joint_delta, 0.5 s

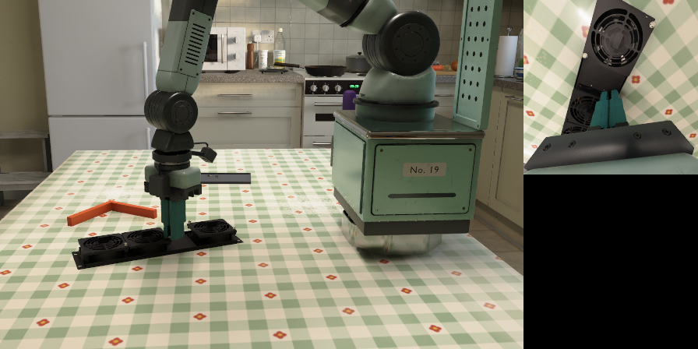R joints -2 54 9 112 -27 16 -19, 428 42 39, 0 0 -100, -80 60 0, 6. Camera 362 1009 400, -10 -96 -25, -100 10 1

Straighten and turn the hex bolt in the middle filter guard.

R496502501489503524501494
